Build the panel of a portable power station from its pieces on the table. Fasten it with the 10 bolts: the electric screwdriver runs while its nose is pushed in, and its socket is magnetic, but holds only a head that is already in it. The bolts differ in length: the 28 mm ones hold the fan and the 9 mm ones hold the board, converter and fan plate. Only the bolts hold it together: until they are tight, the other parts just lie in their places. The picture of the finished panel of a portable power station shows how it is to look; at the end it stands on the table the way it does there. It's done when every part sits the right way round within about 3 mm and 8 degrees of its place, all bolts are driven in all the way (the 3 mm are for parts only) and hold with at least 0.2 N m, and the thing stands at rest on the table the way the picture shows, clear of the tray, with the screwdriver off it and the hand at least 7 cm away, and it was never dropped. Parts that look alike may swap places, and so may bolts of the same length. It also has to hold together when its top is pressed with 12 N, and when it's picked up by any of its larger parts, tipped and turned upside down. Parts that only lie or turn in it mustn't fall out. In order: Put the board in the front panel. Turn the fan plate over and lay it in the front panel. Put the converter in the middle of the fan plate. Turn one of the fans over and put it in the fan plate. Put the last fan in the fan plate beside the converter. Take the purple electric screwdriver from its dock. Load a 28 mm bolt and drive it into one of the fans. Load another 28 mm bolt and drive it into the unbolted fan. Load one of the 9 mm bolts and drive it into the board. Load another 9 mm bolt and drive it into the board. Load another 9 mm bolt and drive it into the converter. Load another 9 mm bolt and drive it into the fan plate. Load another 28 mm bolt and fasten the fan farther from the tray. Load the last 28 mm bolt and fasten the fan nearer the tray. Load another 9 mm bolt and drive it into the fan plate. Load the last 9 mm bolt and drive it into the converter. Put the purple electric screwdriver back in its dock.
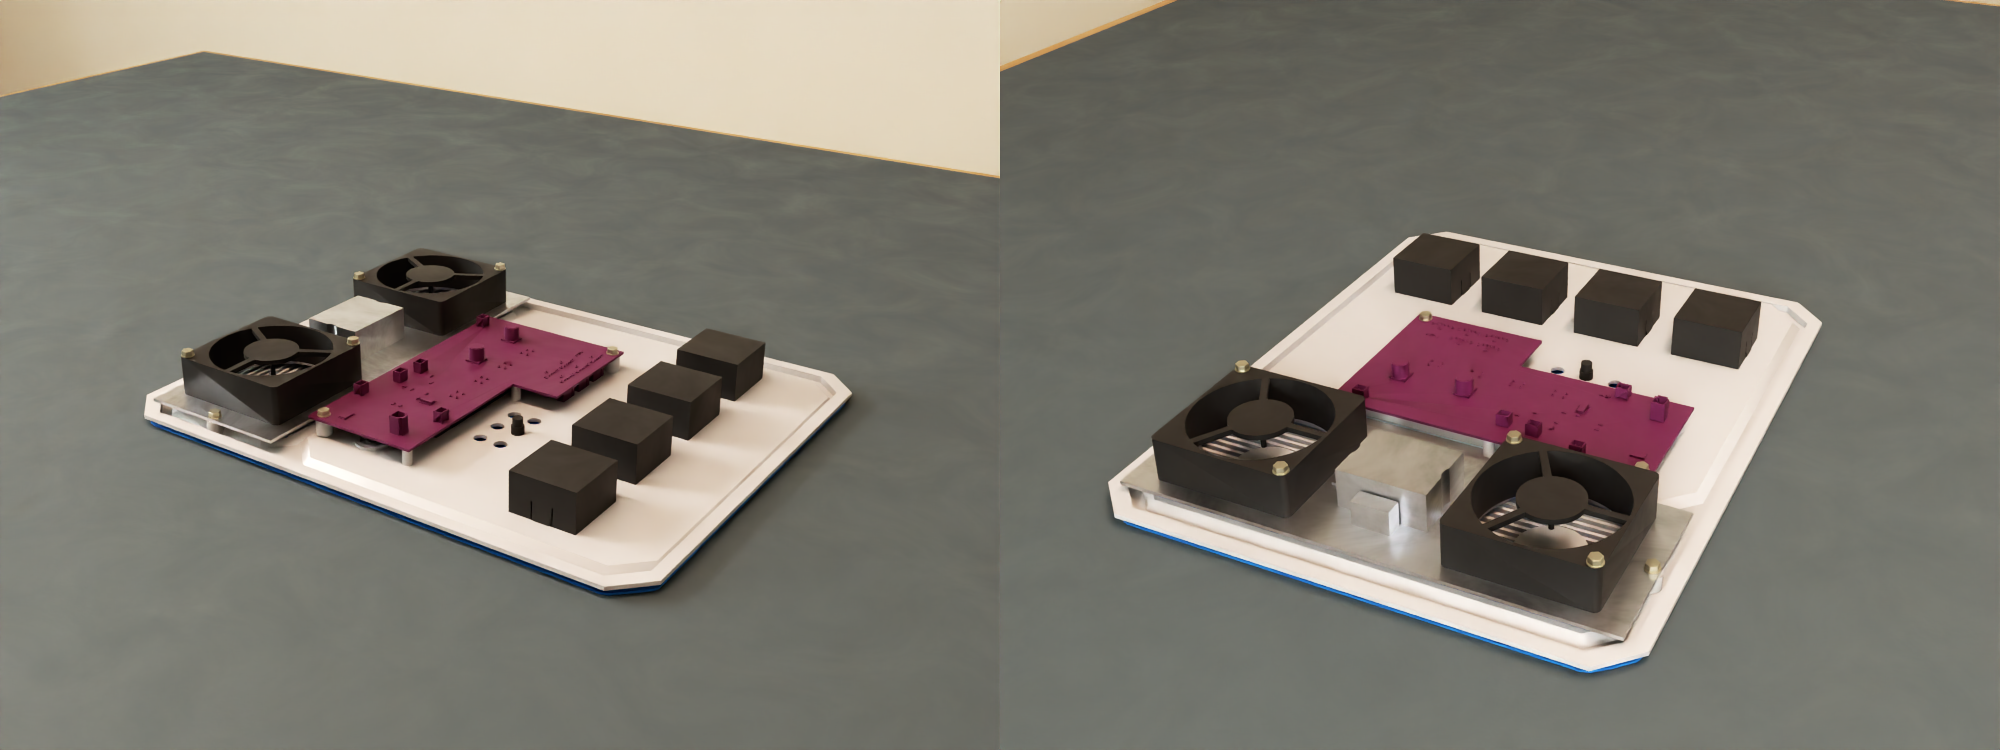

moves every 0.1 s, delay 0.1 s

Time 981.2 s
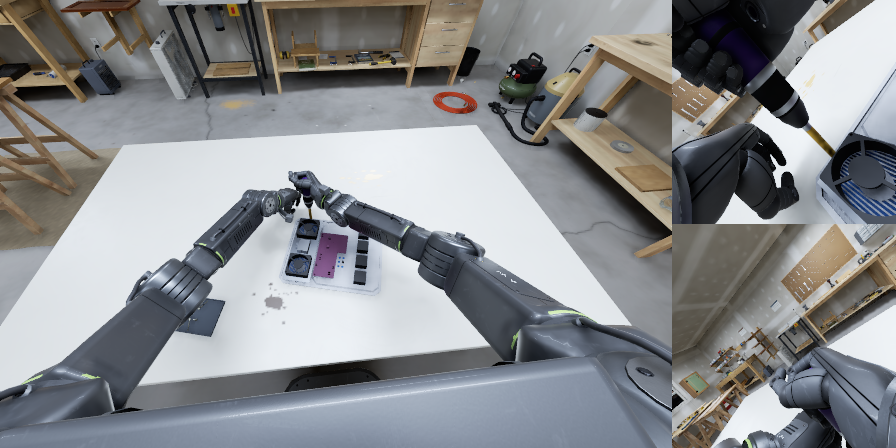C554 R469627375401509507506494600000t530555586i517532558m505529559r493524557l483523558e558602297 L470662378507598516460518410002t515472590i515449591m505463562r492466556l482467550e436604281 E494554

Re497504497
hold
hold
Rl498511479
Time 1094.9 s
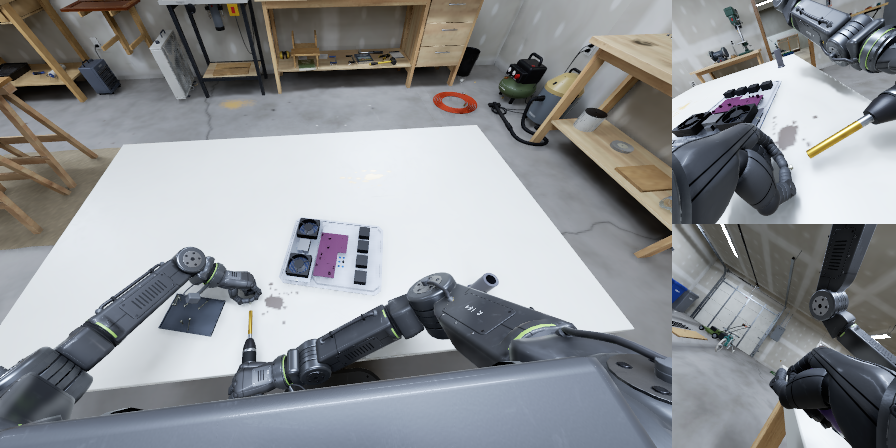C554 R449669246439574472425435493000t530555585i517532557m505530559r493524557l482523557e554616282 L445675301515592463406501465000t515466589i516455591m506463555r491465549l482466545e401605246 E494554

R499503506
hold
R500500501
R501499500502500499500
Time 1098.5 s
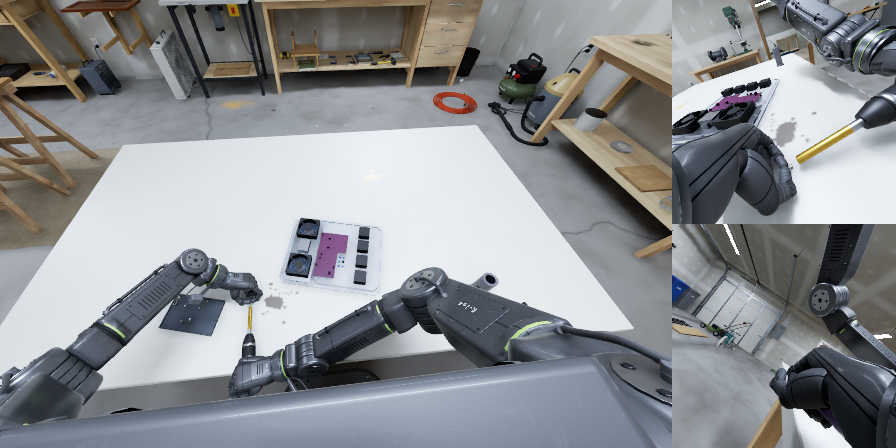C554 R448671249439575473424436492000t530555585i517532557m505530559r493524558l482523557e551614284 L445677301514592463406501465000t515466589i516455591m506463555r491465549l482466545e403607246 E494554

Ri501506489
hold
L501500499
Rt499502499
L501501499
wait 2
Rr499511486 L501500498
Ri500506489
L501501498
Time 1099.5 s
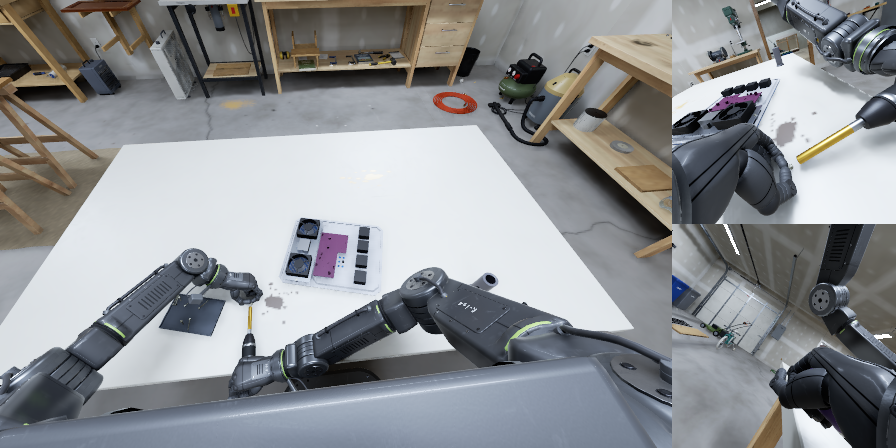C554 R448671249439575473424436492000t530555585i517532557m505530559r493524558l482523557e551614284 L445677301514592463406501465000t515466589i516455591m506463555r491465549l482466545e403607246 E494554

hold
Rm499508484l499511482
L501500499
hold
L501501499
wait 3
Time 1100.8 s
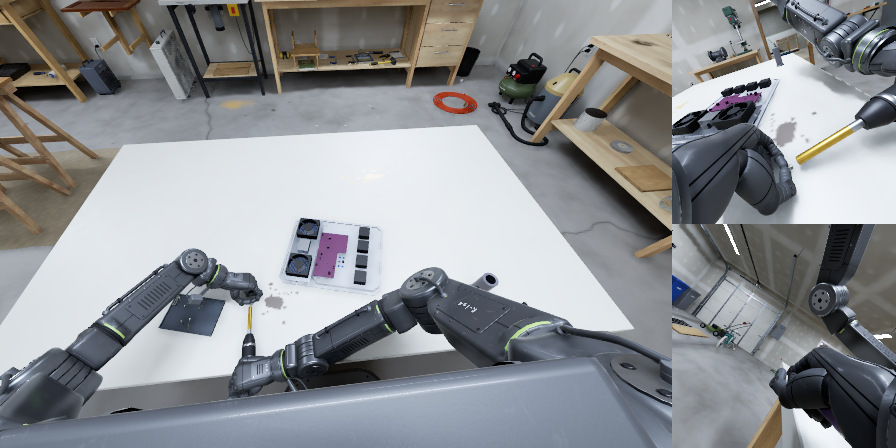C554 R448671249439575473424436492000t530555585i517532557m504530559r493524558l482523557e551614284 L445677301514592463406501465000t515466589i516455591m506463555r491465549l482466545e403607246 E494554

hold
hold
Ri499506489 L501500499
hold
hold
L501501498
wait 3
Rt499502498
hold
Rl498511481
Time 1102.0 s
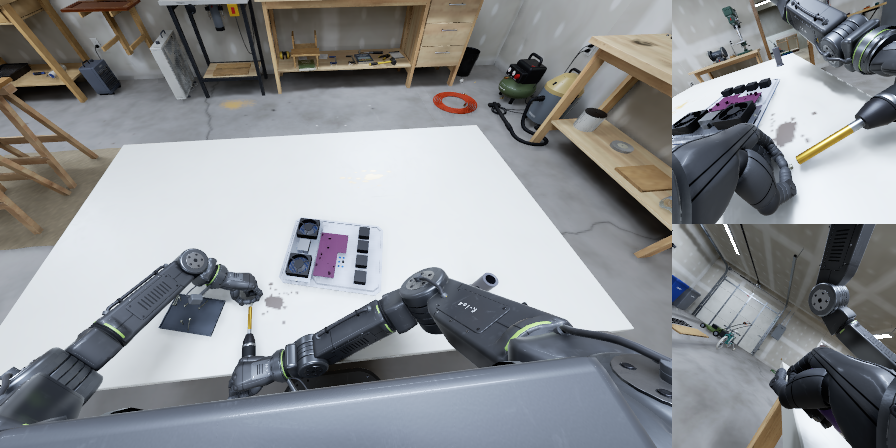C554 R448671249439575473424436492000t530555585i517532557m505530559r492524558l482523557e551614284 L445677301514592463406501465000t515466589i516455591m506463555r491465549l482466545e403607246 E494554

Rt499502499 L501500499
hold
Rr499511485 L501501499
Rl499511481
hold
hold
Rt499502500
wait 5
Rt499502498
Rr498511486
hold
Rm499508484l499512481
hold
Rl500512481
Rr499511486
Rt498502499 Li501503498
Rl499511481
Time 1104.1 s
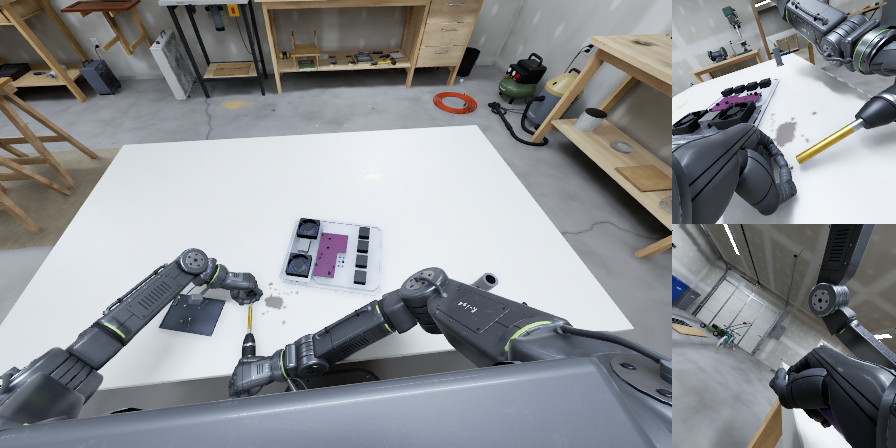C554 R448671249439575473424436492000t530555585i517532557m504530559r493524557l483523557e551614284 L445677301514592463406501465000t515466589i516455591m506463555r491465549l482466545e403607246 E494554

hold
L501500498
hold
Rt499502499l498511481 L501501498
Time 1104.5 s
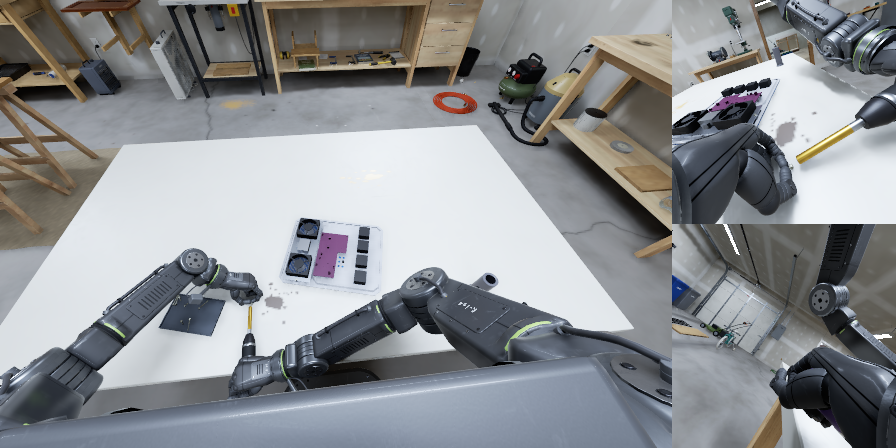C554 R448671249439575473424436492000t530555585i517532557m504530559r493524557l483523557e551614284 L445677301514592463406501465000t515466589i516455591m506463555r491465549l482466545e403607246 E494554

Rm500508484
hold
L501500499
R501500500
R501502501 L501501499
R502504502
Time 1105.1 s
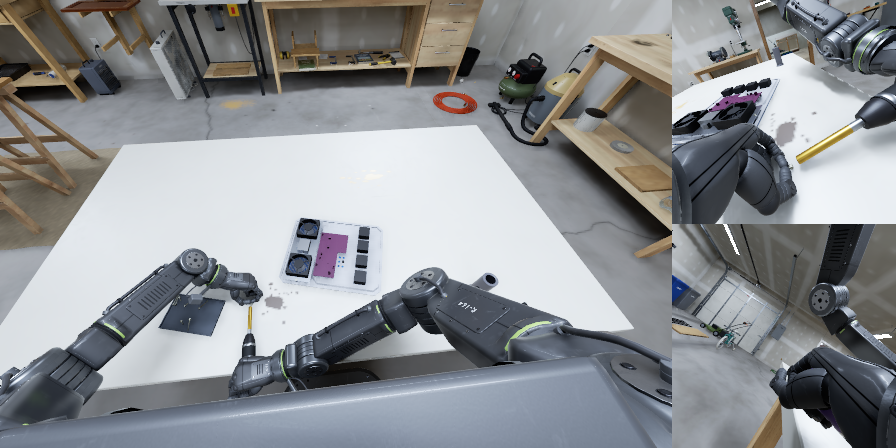C554 R448671249439575473424436492000t530555585i517532557m505530559r493524557l482523557e551614284 L445677301514592463406501465000t515466589i516455591m506463555r491465549l482466545e403607246 E494554

R502504503
R501503503 L501500499
R501502503
R500502503501500500500
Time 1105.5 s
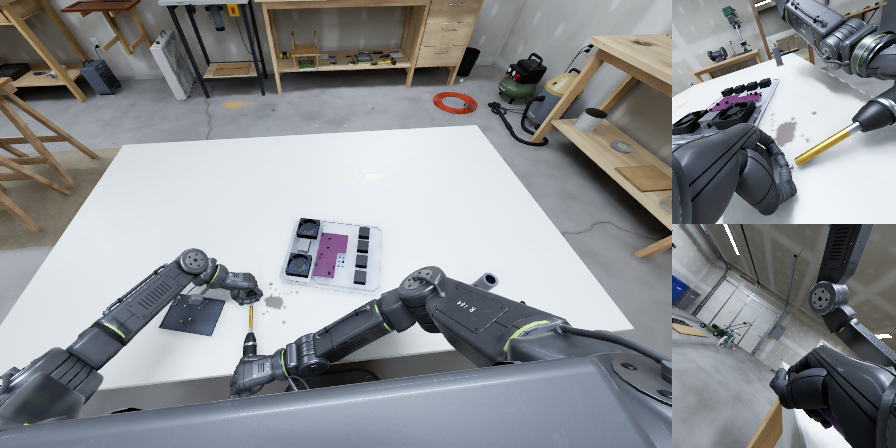C554 R448672250439575473424435492000t530555585i517532557m505530559r493524557l482523557e550614284 L445677301514592463406501465000t515466589i516455591m506463555r491465549l482466545e403607246 E494554

hold
R500501502
R500500503
R500500503l499511481 L501501499
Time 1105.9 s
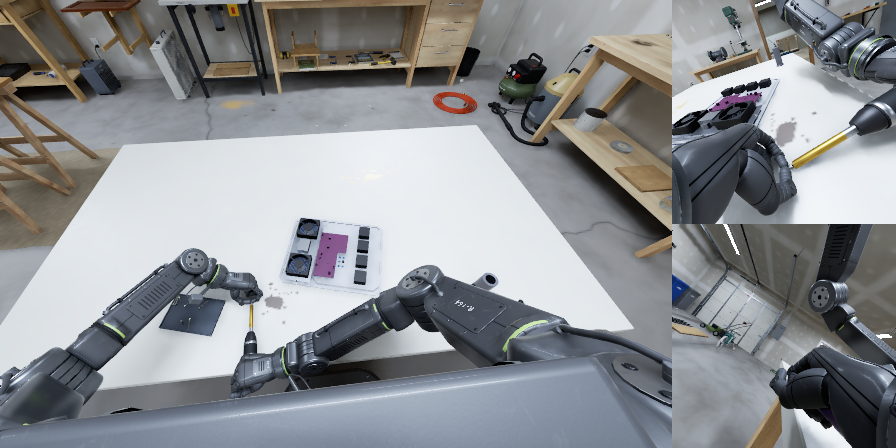C554 R448673250439575473424435492000t530555585i517532557m505530559r493524557l482523557e550614284 L445677301514592463406501465000t515466589i516455591m506463555r491465549l482466545e403607246 E494554

R500500503
R500500503
R500500504i500506489
R500500504
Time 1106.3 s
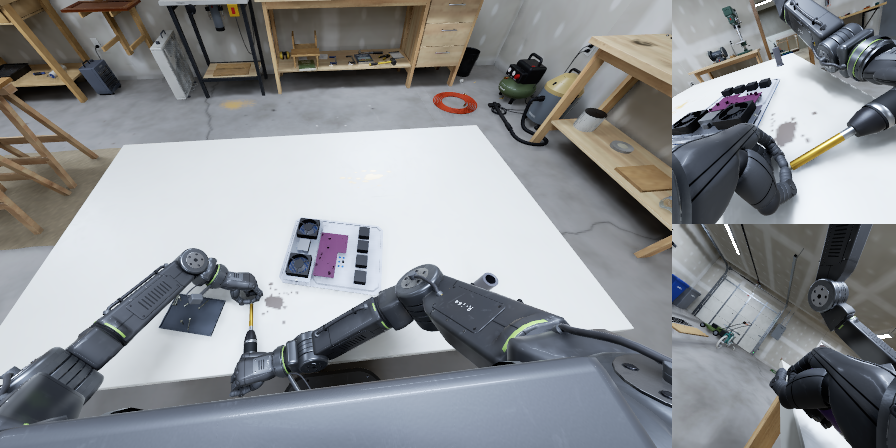C554 R448673251439575474424435491000t530555585i517532557m505530559r493524557l482523557e549613285 L445677302514592463406501465000t515466589i516455591m506463555r491465549l482466545e403607246 E494554

R500500505 L501501498
R500500505
R500500505
R500499505 Lt500499500
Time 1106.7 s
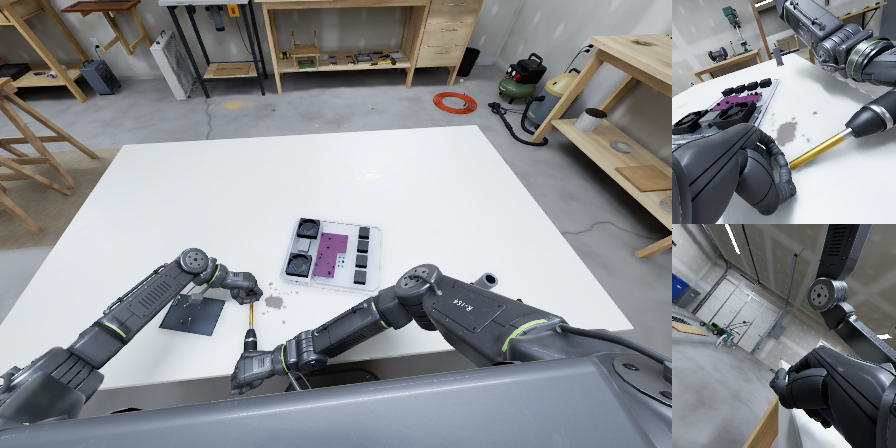C554 R448674252439575474424435491000t530555585i517532557m505530559r493524557l482523557e549613285 L445677302514592463406501465000t515466589i516455591m506463555r491465549l482466545e403607246 E494554

R500499504r498511487
hold
Rl499512481
L501502496
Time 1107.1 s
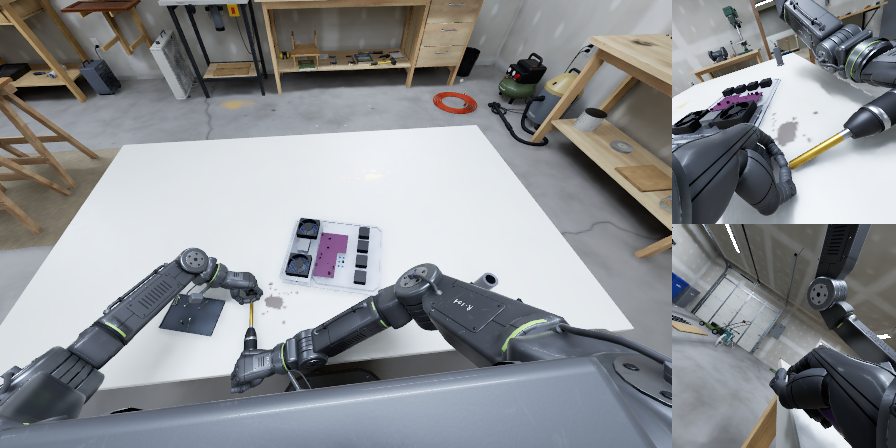C554 R447674253439575475424436492000t530555585i517532557m505530559r493524558l483523557e549613285 L445677302514592464406501465000t515466589i516455591m506463555r491465549l482466545e403607246 E494554

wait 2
R501499500
R501499498r498511486
R502498497
R502498497l499511481
hold
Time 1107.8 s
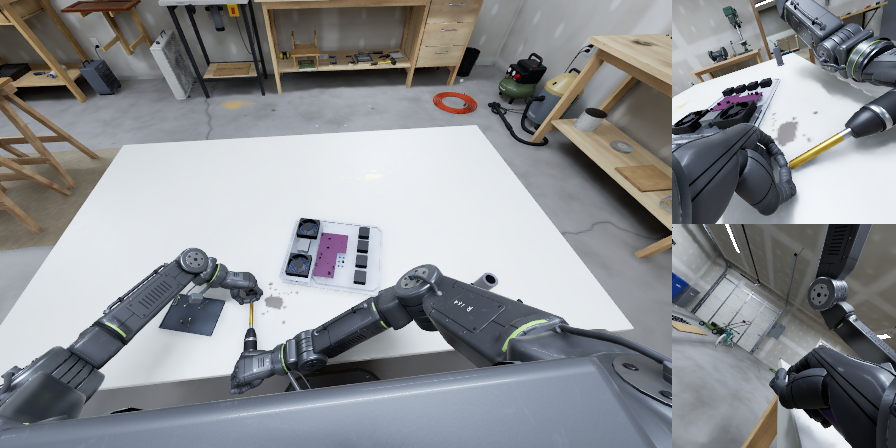C554 R447674252439575475424436492000t530555585i517532557m505530559r492524558l483523557e549614285 L445677302514592463406501465000t515466589i516455590m506463555r491465549l482466545e403607246 E494554

hold
hold
hold
hold
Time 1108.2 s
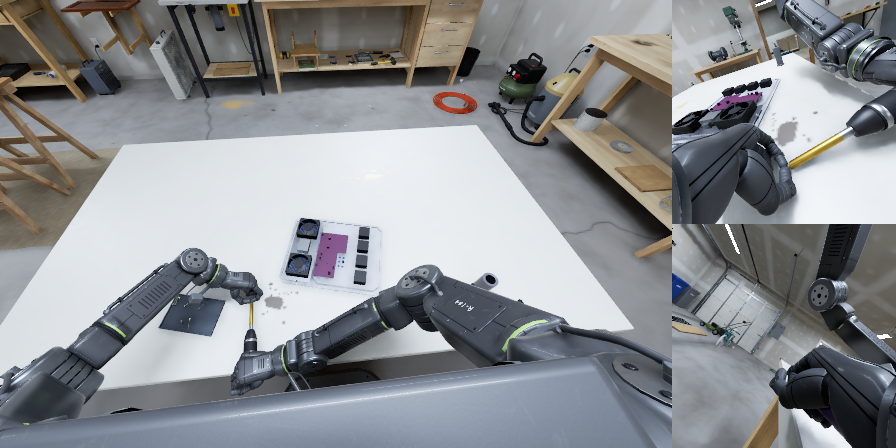C554 R448673252439575474424436491000t530555585i517532557m505530559r492524558l483523557e549614284 L445677302514592463406501465000t515466589i516455590m506463555r491465549l482466545e403607246 E494554

Rr499511486
hold
hold
Rl498511481
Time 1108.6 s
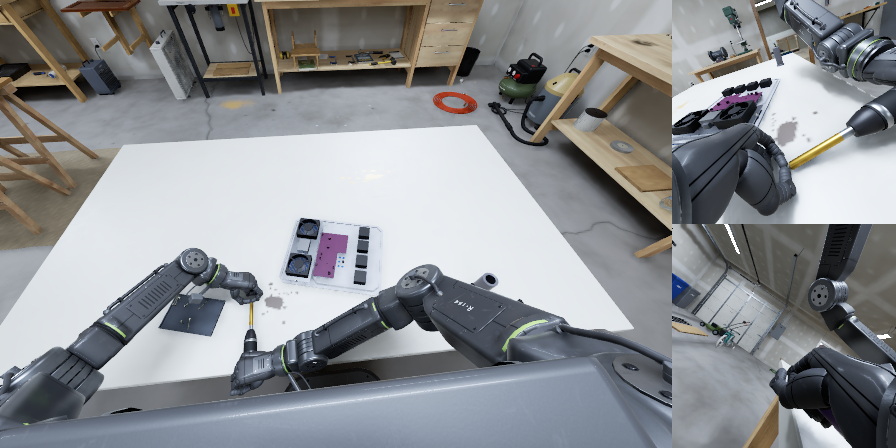C554 R448673252439575474424435491000t530555585i517532557m505530559r493524558l483523557e549613285 L445677302514592463406501465000t515466589i516455590m506463555r491465549l482466545e403607246 E494554

L501501497
hold
R501499499i499506488l499511481 L501502497i500502499
Lt501500500i500501500
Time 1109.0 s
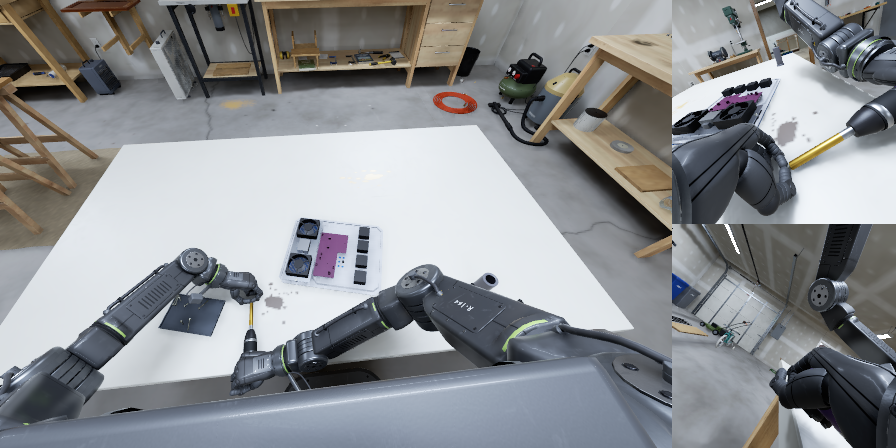C554 R448673252439575474424435491000t530555585i517532557m505530559r493524558l482523557e549613285 L445677302514592463406501465000t515466589i516455590m506463555r491465549l482466545e403607246 E494554

R501499497 Lt500501500i500499500
R502499497 L501502497t500502500i500498500
R502498495
R502497495
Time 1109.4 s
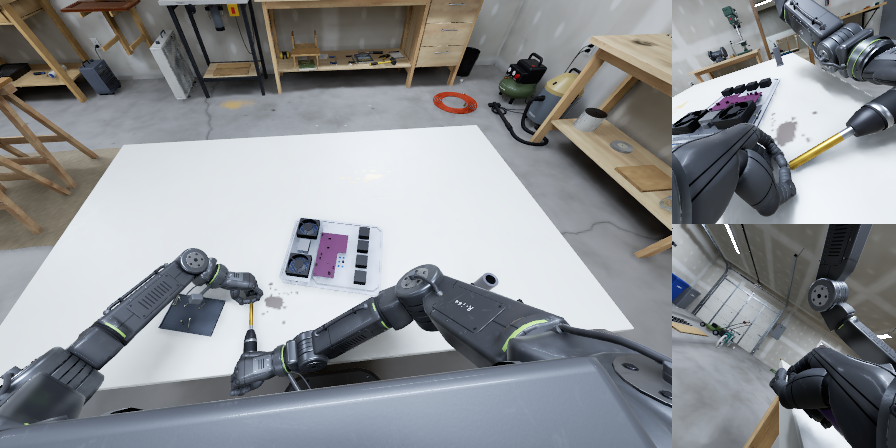C554 R448673251439575474424435491000t530555585i517532557m505530559r493524558l482523557e549613284 L445677302514592463406501465000t515466588i516454590m506463555r491465549l482466545e403607246 E494554

R502496494 L501500498t500503502
R502495494 Li500498501
R503494494 L501499498t500503502
Lt500503502i500498501
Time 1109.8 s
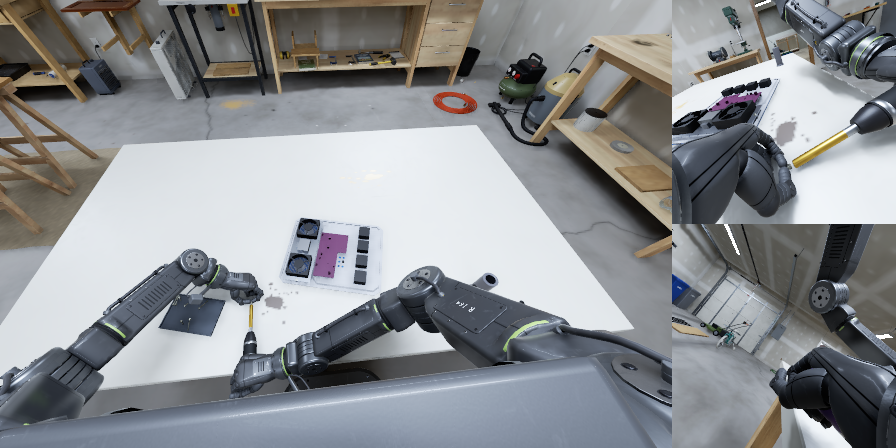C554 R448673250439575474424435491000t530555585i517532557m505530559r493524558l482523557e550614284 L445677301514592463406501465000t515467588i516453590m506463555r491465549l482466545e403607246 E494554

Lt500503502
Lt500503502
Li500501500
Li500501500
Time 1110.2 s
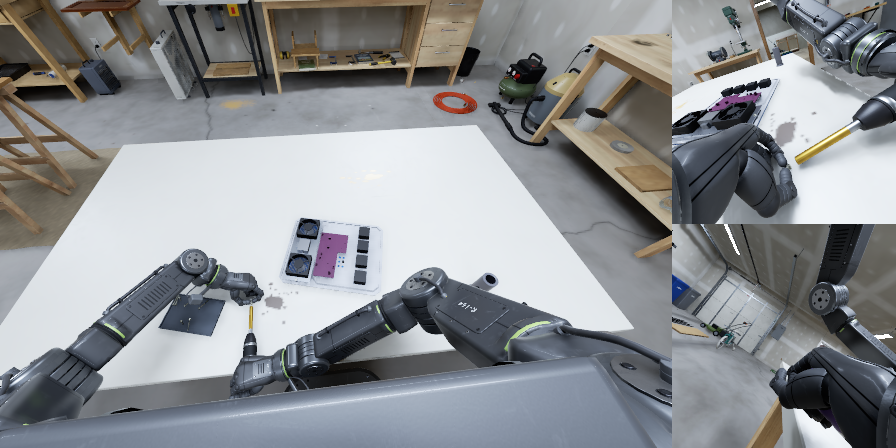C554 R449672249439575473424436492000t530555585i517532557m505530559r493524558l482523557e551615284 L445677301514592463406501465000t515468589i516452591m506463555r491465549l482466545e403607246 E494554

hold
Lt500503501
hold
hold
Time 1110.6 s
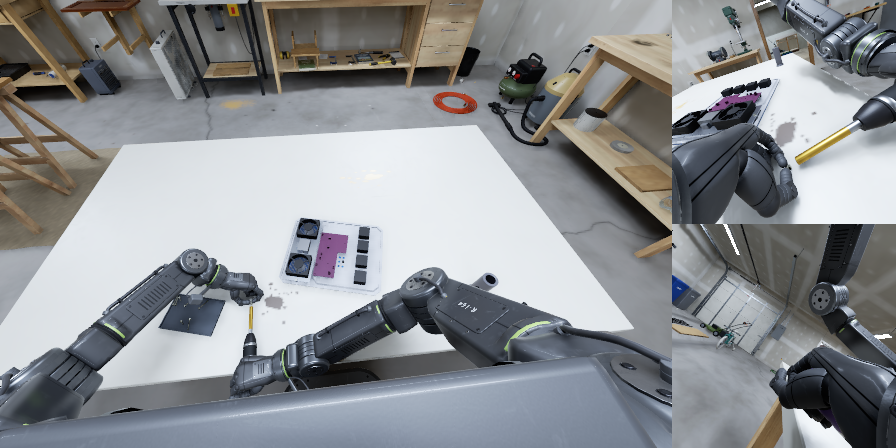C554 R449672249439575473424435492000t530555585i517532557m505530559r493524558l482523557e551614284 L445677301514592463406501465000t515468589i516453591m506463555r491465549l482466545e403607246 E494554

Lt499502501
hold
hold
Lt499501501
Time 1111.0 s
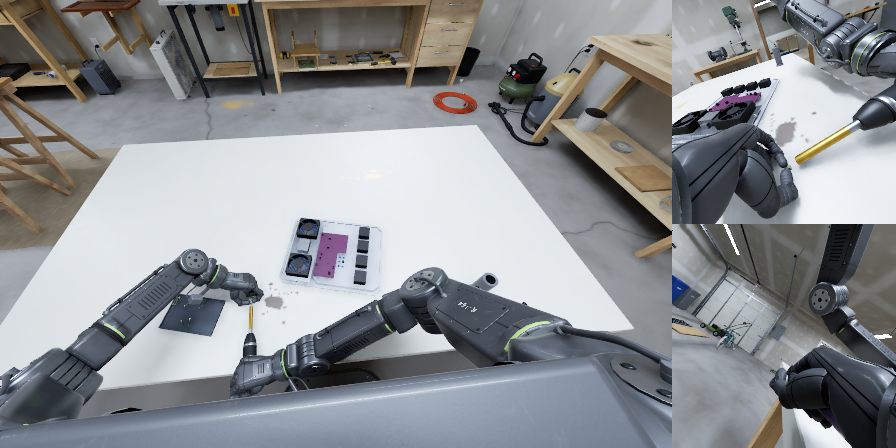C554 R449672249439575473424435492000t530555585i517532557m505530559r493524558l482523557e551614284 L445677301514592463406501465000t515469589i516453591m506463555r491465549l482466545e403607246 E494554

hold
hold
hold
hold
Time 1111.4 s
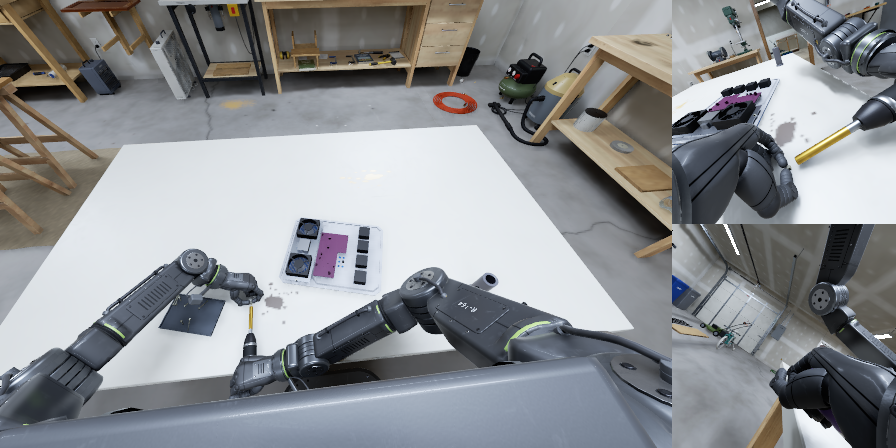C554 R449672249439575473424435492000t530555585i517532557m505530559r493524558l482523557e551614284 L445677301514592463406501465000t515469589i516453591m506463555r491465549l482466545e403607246 E494554

Lt499501501
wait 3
Rm499508485 Lt498500501
hold
hold
Ri500506489r498511485
hold
hold
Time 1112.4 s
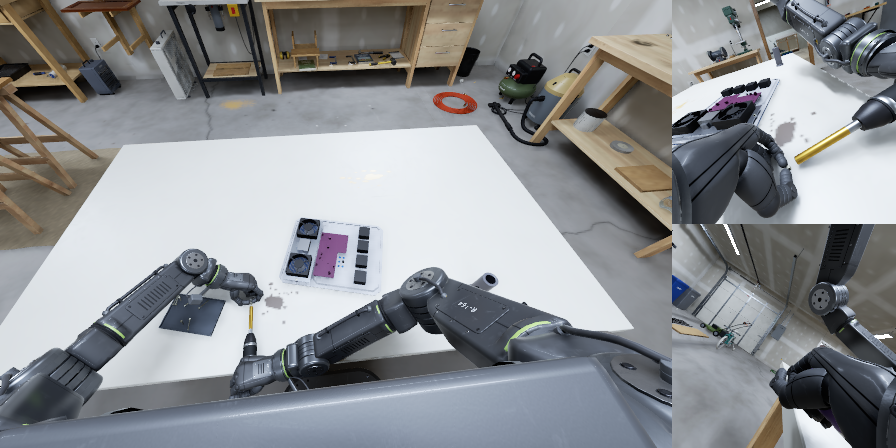C554 R449672249439575473424435492000t530555585i517532557m504530559r493524558l482523557e551614284 L445677301514592463406501465000t515468589i516453591m506463555r491465549l482466545e403607246 E494554

Rt499503499
Rl499511480
Rm500508484
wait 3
Rt499502498
hold
Rr499511486
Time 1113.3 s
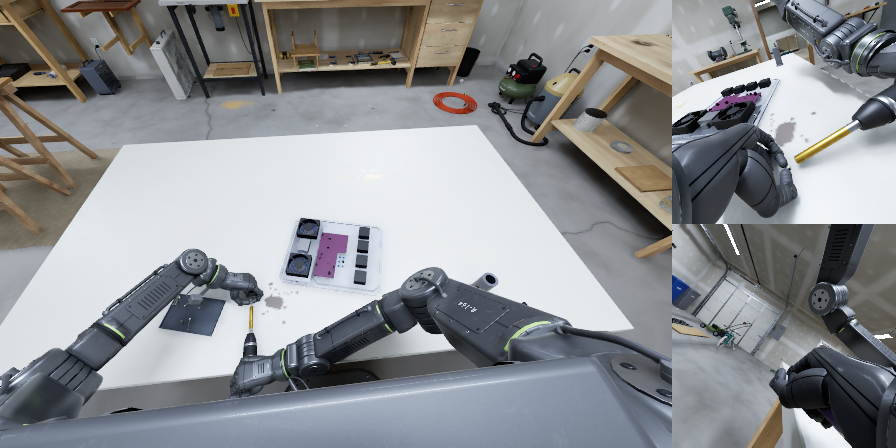C554 R449672249439575473424435492000t530555585i517532557m505530559r493524557l482523557e551614284 L445677301514592463406501465000t515468589i516453591m506463555r491465549l482466545e403607246 E494554

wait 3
Lt499500500
hold
hold
Rl499512481
Rr498511486
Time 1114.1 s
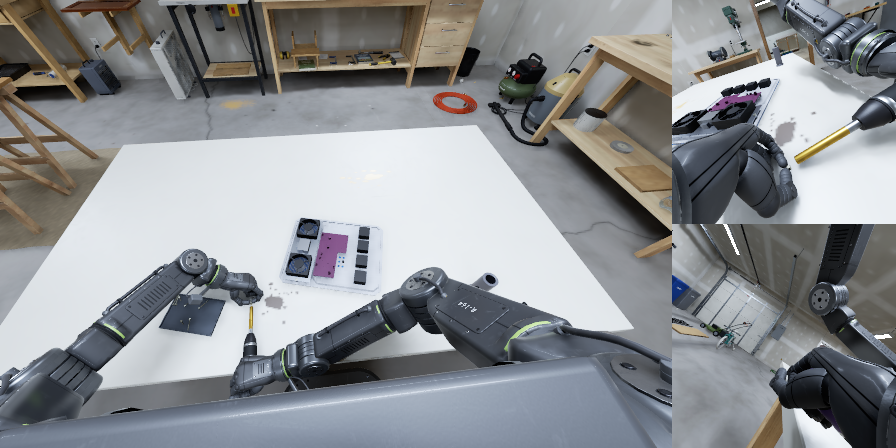C554 R449672249439575473424435492000t530555585i517532557m505530559r493524557l482523557e551614284 L445677301514592463406501465000t515468589i516453591m506463555r491465549l482466545e403607246 E494554

Lt499502502i499499501m500501508r500501506l500501505
Lt499501502m500501507
L501501499t499500502i499500501l500501505
Lt500499500i500501500l500500502
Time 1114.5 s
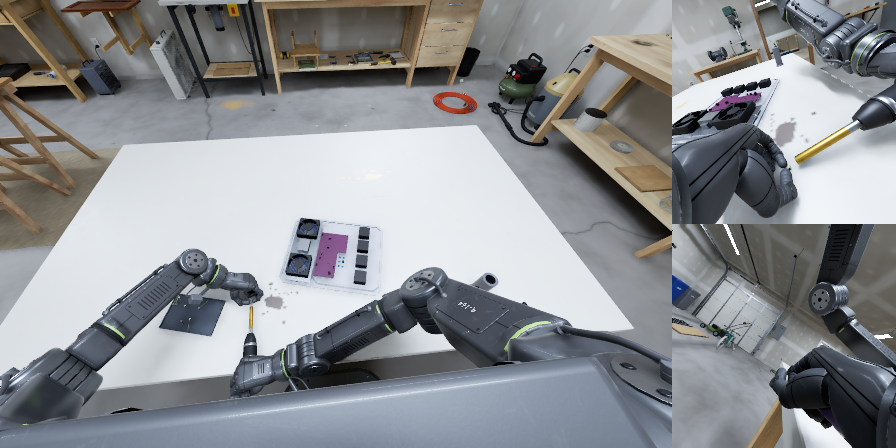C554 R449672249439575473424435492000t530555585i517532557m505530559r493524557l483523557e551614284 L445677301514592463406501465000t515469590i516452591m506464561r491466554l482467549e403607246 E494554

Rt499502500 Lt500497499i500503499m500500498r500500498l500500498
Lm500500497l501500498
L501501499
Li500502499m500500497r500500498l501500498
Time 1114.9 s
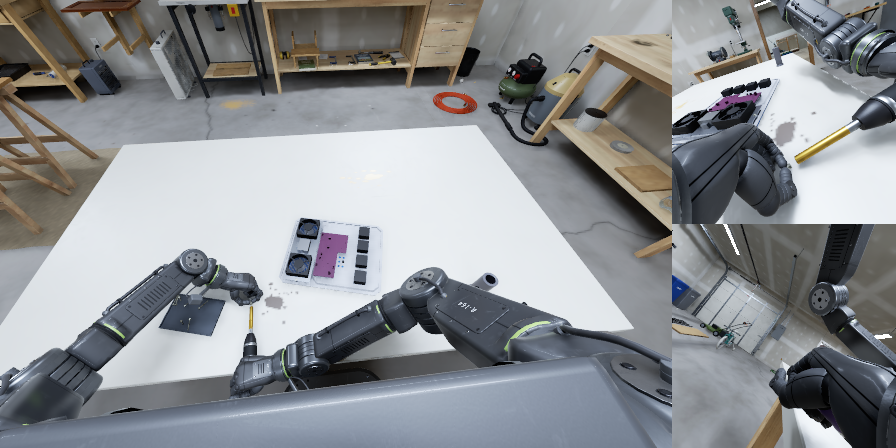C554 R449672249439575473424435492000t530555586i517532557m505530559r493524557l483523557e551614284 L445677301514592463406501465000t515467589i516454590m506464559r491466553l482467548e403607246 E494554

Lm500500497r500500498
Lr500500498l500500498
Li500502500m500500498r500500498
Rt498502498 Lm500499498r500499498l500499499
Ll500499499
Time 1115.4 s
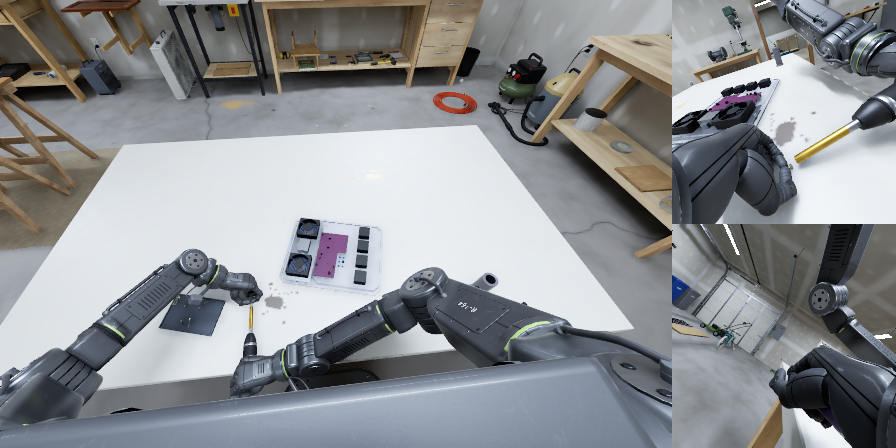C554 R449672249439575473424435492000t530555586i517532557m505530559r493524557l483523557e551614284 L445677301514592463406501465000t515466589i516455590m506464556r491466551l482467546e403607246 E494554

Lt500498500
Lr500499499l500499499
Le506507497
L501501499
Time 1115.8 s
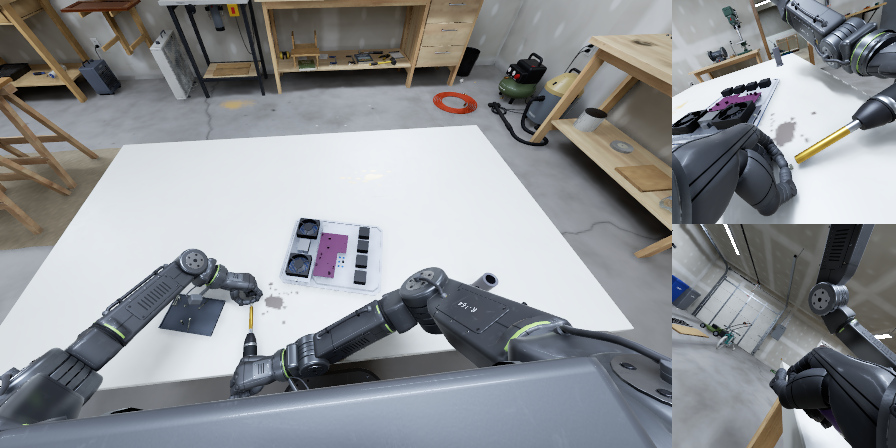C554 R449672249439575473424435492000t530555585i517532557m505530559r493524557l483523557e551614284 L445677301514592463406501465000t515466589i516455591m506463555r491465549l482466545e403607246 E494554

hold
hold
Rr499511487
Ri499506489 L501502499
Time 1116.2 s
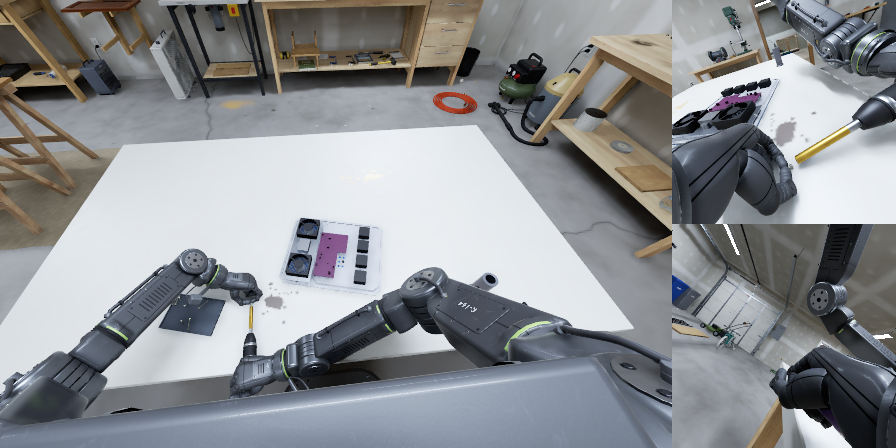C554 R449672249439575473424435492000t530555585i517532557m505530559r493524557l483523557e551614284 L445677301514592463406501465000t515466589i516455591m506463555r491465549l482465544e404609245 E494554

Rl499511482
Rt499502499 L501501499
hold
Rr499511486
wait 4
Rl498511481
Rr498511486
hold
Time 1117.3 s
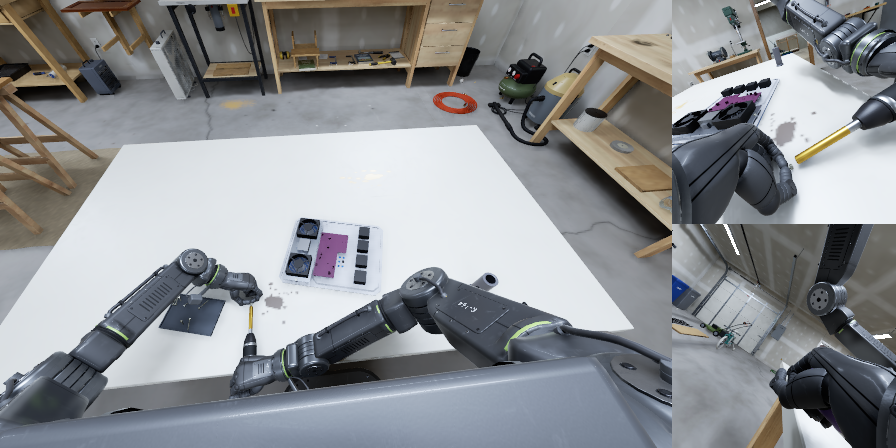C554 R449672249439575473424435492000t530555585i517532557m505530559r493524558l482523557e551614284 L445677301514592463406501465000t515466589i516455591m506463555r491465549l482465544e404609245 E494554

hold
hold
hold
Li500502499
Rl499511481
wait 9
Rl500512481
hold
hold
hold
Ri500505488l499511481
hold
Rl498511481
hold
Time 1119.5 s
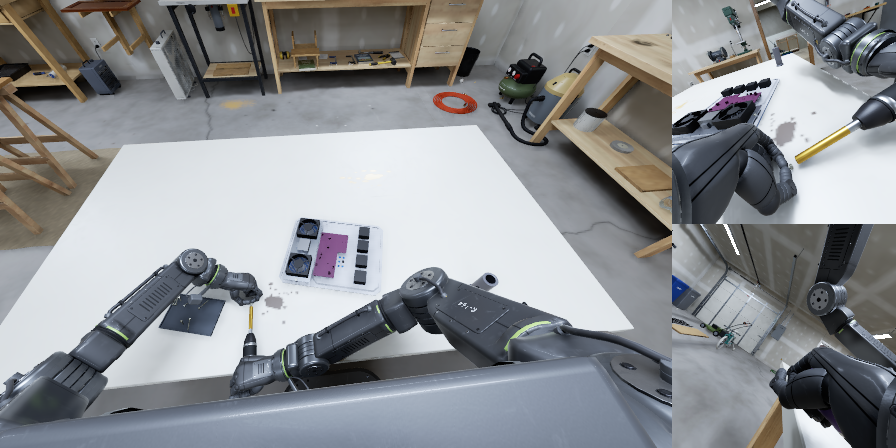C554 R449672249439575473424435492000t530555585i517532557m505530559r493524558l482523557e551614284 L445677301514592463406501465000t515466589i516455591m506463555r491465549l482465544e404609245 E494554

Lt499498499
R500500500
R500501500r499511485
R500503501
R500504502
R500504503
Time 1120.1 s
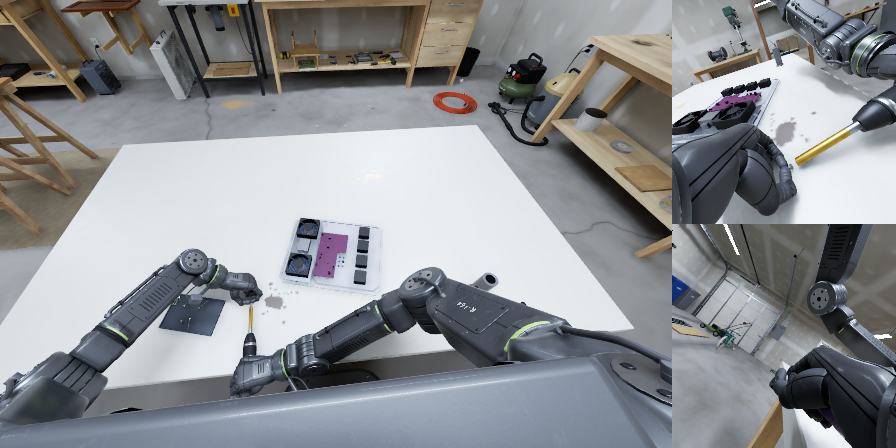C554 R448672249439575473424435492000t530555585i517532557m505530559r493524557l482523557e551614284 L445677301514592463406501465000t515466589i516455591m506463555r491465549l482465544e404609245 E494554

R500503504
R500501504r499511486 L501502499
R500500504
R500500503t499503499 L501501499
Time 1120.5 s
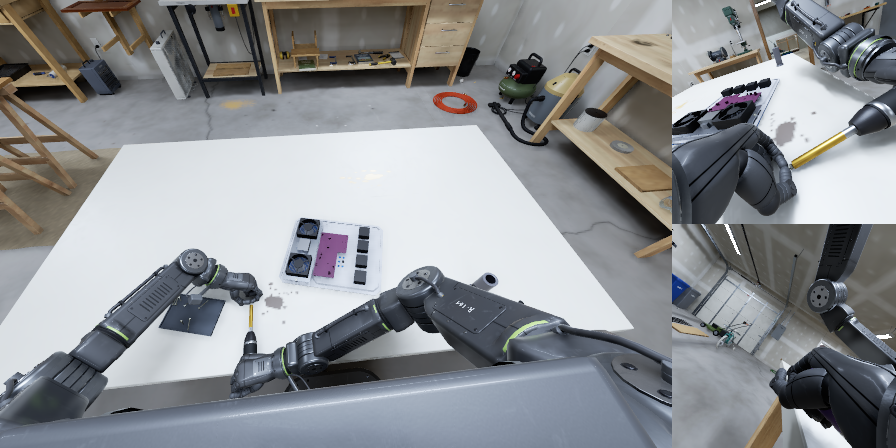C554 R448673251439575474424435491000t530555585i517532557m505530559r493524557l482523557e550614284 L445677301514592463406501465000t515466589i516455591m506463555r491465549l482465544e404609245 E494554

R500500503
R500500503
R500500504r498511486
R500500503
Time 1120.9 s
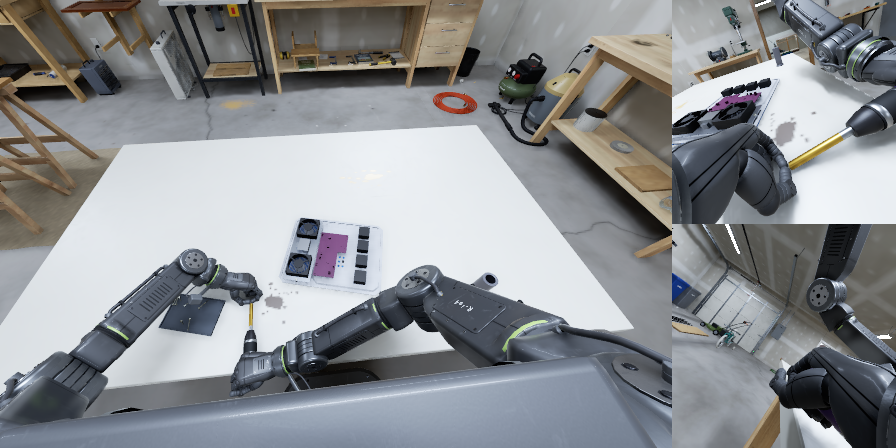C554 R448674252439575474424435491000t530555586i517532557m505530559r493524557l482523557e549614285 L445677301514592463406501465000t515466589i516455590m506463555r491465549l482465544e404609245 E494554

R499500504 L501502499t500498500
R499500504
R499500505m499508483 L501501499
hold
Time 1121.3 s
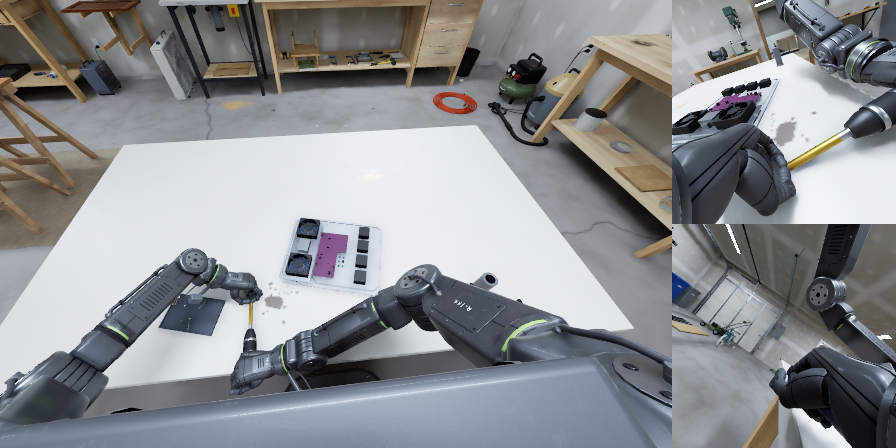C554 R447674252439575475424435491000t530555586i517532557m505530559r493524557l482523557e548613285 L445677302514592463406501465000t514466589i516455590m506463555r491465549l482465544e404609245 E494554

hold
Rt499503498l499512481 L502502498
hold
Ri499506489
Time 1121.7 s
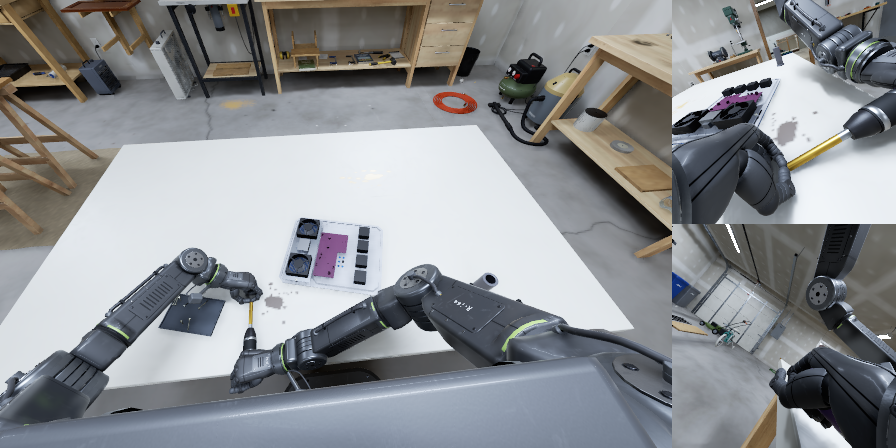C554 R447674253439575475424435491000t530555586i517532557m504530559r493524557l483523557e548613285 L445677302514592463406501465000t514465589i516454591m506463555r491465549l482465544e404609245 E494554

hold
R501499500m500508483
R502498498l499511481
R502498497 Lt501499500
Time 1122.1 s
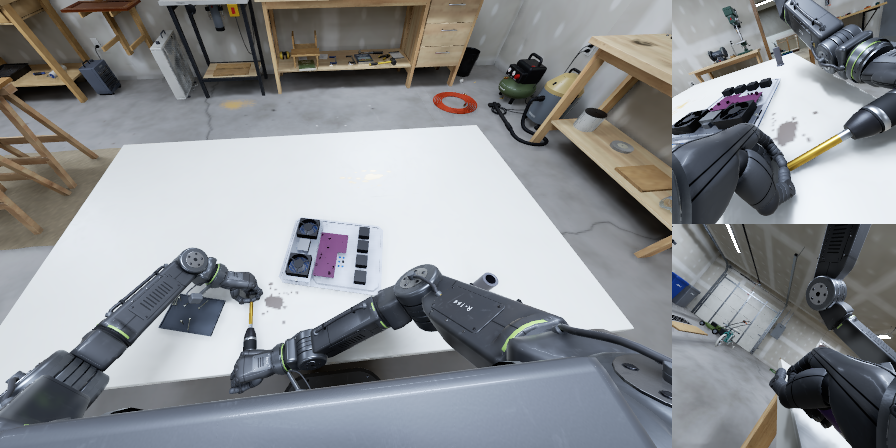C554 R447674253439575475424436491000t530555586i517532557m504530559r493524557l483523557e548613285 L445677302514592463406501465000t514465589i516454591m506463555r491465549l482465544e404609245 E494554

R502498496
R502499496t498502498
L501502497
hold
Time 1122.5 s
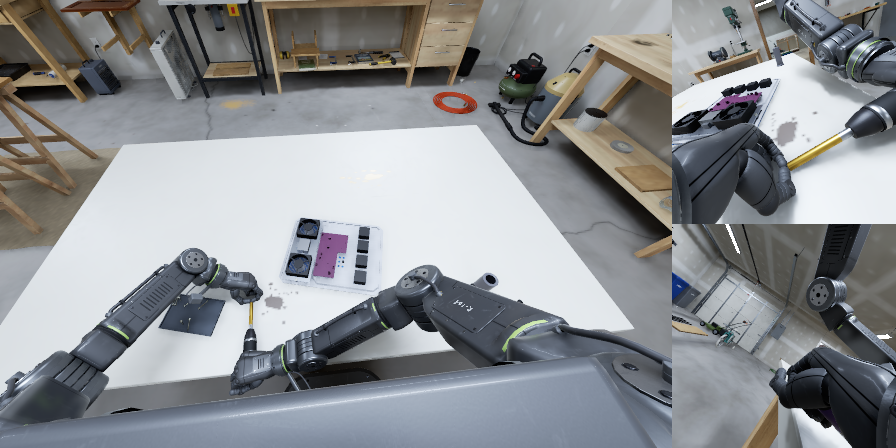C554 R447674252439575475424436491000t530555585i517532557m505530559r493524557l483523557e549614284 L445677302514592463406501465000t514466589i516455590m506463555r491465549l482465544e404609245 E494554

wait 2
L501501498
hold
Rr499511486
Rl498511481 L501502498
hold
L501501498
hold
Rt499502500
hold
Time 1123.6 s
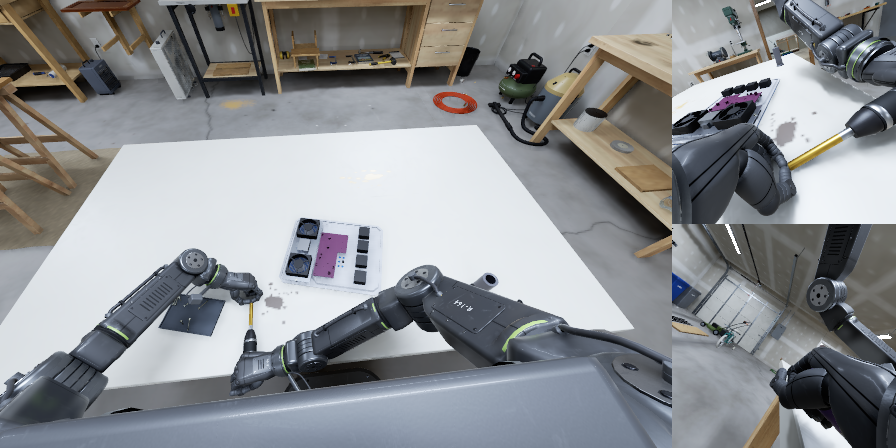C554 R448674251439575474424435491000t530555585i517532557m505530559r493524557l482523557e549614284 L445677301514592463406501465000t515466589i516455590m506463555r491465549l482465544e404609245 E494554

R501499498l499511481 Lt500499500i500501500
R501499497 Lt500501500i500499500
hold
R502498496 Lt500502500i500498500
R502498496t499502498
R502496494 Le498497502
